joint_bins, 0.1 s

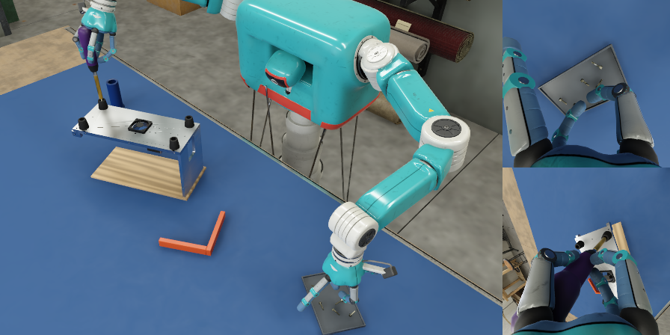R joints 98 65 -61 91 -93 91 92, 573 -265 314, 43 3 -90, -66 69 -30, 24, tips 0 -22 121, 17 0 118, 0 16 118, -20 0 120. L joints 64 75 -64 70 -88 82 82, 514 527 45, -1 0 -100, 29 96 0, 7, tips 0 10 111, 97 0 108, 0 -10 111, -96 0 108. Torso joints 340. Base. Camera 1054 800 910, -53 -53 -66, -71 70 1

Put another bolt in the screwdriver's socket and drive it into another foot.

128 128 128 128 128 128 128 19 128 128 128 128 128 128 128 128 128 128 128 128 128 128 128 128 128 128 128 14 128 128 128 128 128 128 128 128 128 128 128 128 128 128 128 128
